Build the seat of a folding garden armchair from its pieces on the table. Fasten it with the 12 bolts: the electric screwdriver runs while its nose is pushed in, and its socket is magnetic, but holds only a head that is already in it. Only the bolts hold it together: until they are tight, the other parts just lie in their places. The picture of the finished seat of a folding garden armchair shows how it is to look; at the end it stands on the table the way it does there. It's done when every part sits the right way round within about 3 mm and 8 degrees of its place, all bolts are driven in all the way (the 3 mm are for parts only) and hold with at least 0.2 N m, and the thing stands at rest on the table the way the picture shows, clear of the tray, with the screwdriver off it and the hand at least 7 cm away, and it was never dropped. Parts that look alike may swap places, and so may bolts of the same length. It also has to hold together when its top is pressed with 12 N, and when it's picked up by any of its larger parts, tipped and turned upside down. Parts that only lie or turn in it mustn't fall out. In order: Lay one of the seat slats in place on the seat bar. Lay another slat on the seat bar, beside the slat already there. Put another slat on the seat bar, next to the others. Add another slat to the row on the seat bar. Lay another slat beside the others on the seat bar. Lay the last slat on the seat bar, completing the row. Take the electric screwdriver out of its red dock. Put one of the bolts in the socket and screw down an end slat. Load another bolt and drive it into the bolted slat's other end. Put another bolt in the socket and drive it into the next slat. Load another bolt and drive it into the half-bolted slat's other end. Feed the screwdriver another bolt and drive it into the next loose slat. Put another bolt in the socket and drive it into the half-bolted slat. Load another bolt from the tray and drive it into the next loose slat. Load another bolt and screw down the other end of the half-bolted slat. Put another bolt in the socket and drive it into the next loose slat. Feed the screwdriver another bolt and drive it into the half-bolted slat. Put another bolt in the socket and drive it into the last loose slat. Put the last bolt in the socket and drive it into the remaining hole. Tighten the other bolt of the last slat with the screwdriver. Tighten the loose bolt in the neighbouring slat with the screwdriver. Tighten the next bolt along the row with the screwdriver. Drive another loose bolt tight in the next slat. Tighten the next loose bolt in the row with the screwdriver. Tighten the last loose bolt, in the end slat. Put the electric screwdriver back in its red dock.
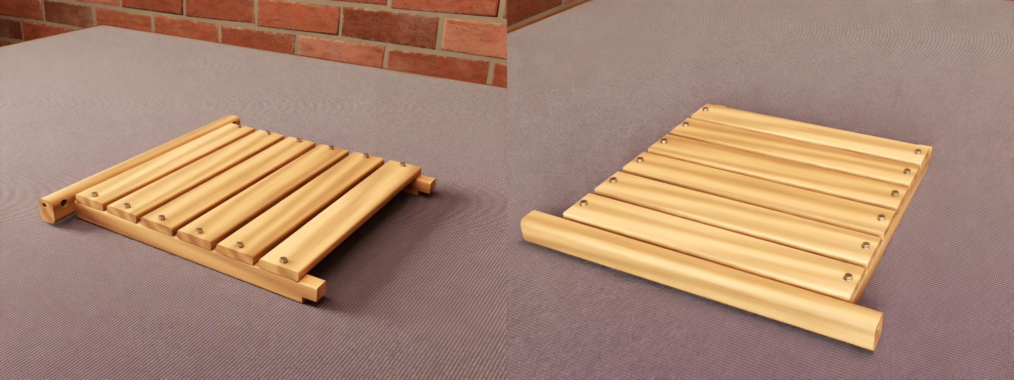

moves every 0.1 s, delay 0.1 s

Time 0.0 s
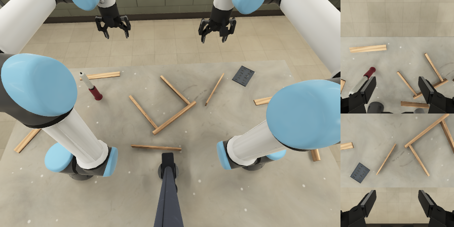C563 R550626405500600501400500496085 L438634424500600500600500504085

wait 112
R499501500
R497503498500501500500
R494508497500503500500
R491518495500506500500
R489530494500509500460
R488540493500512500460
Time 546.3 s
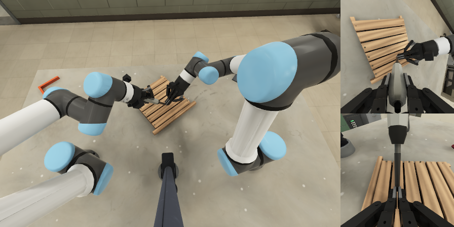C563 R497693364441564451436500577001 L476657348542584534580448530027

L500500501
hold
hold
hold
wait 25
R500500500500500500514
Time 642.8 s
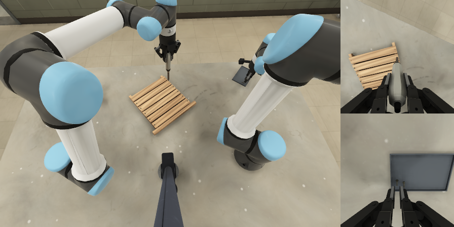C563 R621701408500600500561500579010 L499656410501600500591499541027

R501507500500499500500 L501500498
R500506501 L500501498
R500505501 L500501498
R500503500
R501503500 L501500499
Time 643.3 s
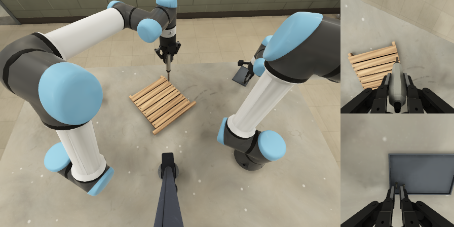C563 R621704409500600500560500580010 L499657409501600500591499541027

R501502500 L500501499
R500502500 L500502500
R500502500
R500502501 L500501500
hold
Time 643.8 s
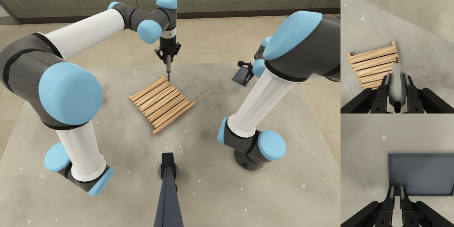C563 R621706409500600500560500580010 L499658408501600500591500541027

R501502501500500500503 L500501500
hold
R500501500500500500494 L500501500
R500501500
hold
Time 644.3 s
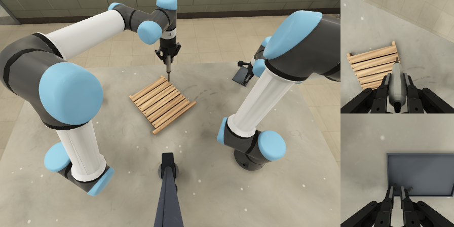C563 R622706409500600500560500580012 L499658408501600500591499541027

hold
hold
hold
hold
hold
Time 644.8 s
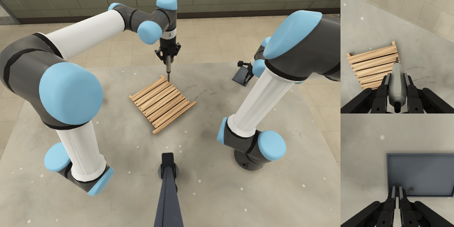C563 R622706409500600500561500580005 L499658408501600500591499541027

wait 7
R499500501
R498500502
hold
R499501501
hold
R499501500
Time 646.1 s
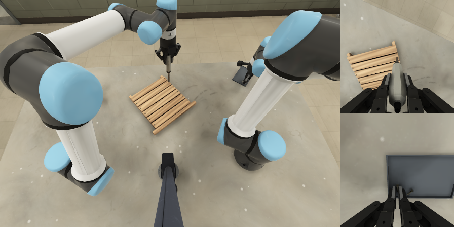C563 R621706410500600500561500580005 L499658408501600500591499541027

hold
R500501500
hold
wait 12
R500501500500500500495
hold
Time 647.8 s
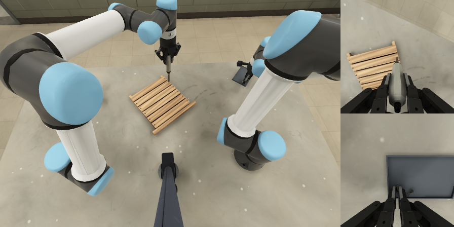C563 R621706410500600500561500580004 L499658408501600500591499541027

hold
hold
hold
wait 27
R500500499
R500498499 L500500500
